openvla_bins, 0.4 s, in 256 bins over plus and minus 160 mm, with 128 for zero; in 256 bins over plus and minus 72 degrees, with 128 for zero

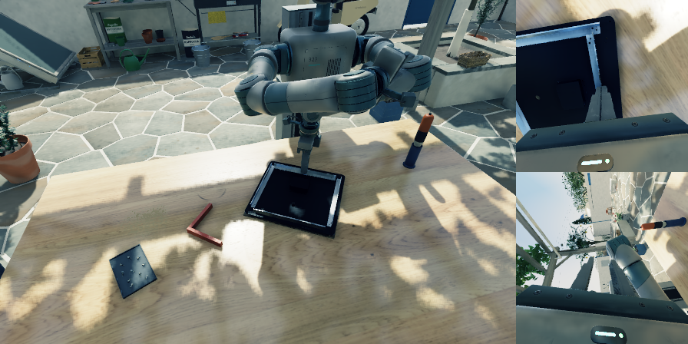R 367 -271 707, 67 -44 60, -22 66 72, 39. L 182 -11 1091, 2 76 65, 33 -62 71, 1. Base. Camera 743, -3 -76 -64

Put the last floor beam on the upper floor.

128 128 128 128 128 128 78 134 121 140 128 128 128 0 128 128 128
